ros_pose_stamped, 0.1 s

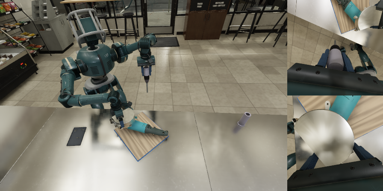R 546 -101 878, 3 0 -100, 97 -25 2, 103. L 493 177 1104, 0 0 -100, -53 -85 0, 38. Base. Camera 1137 -291 1618, -62 41 -67, 60 80 -6
right_pose: {position: {x: 0.5455, y: -0.1010, z: 0.8779}, orientation: {x: 0.791, y: 0.611, z: 0.011, w: 0.007}}
right_gripper: {position: 0.1029}
left_pose: {position: {x: 0.4932, y: 0.1769, z: 1.1044}, orientation: {x: 0.961, y: -0.276, z: 0.002, w: 0.002}}
left_gripper: {position: 0.0377}
base: {forward: 0.0000, left: 0.0000, turn_left: 0.000}

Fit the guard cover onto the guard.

right_pose: {position: {x: 0.5455, y: -0.1010, z: 0.8759}, orientation: {x: 0.791, y: 0.612, z: 0.012, w: 0.006}}
right_gripper: {position: 0.0938}
left_pose: {position: {x: 0.4928, y: 0.1768, z: 1.1058}, orientation: {x: 0.961, y: -0.276, z: 0.002, w: 0.002}}
left_gripper: {position: 0.0001}
base: {forward: 0.0001, left: 0.0002, turn_left: 0.000}
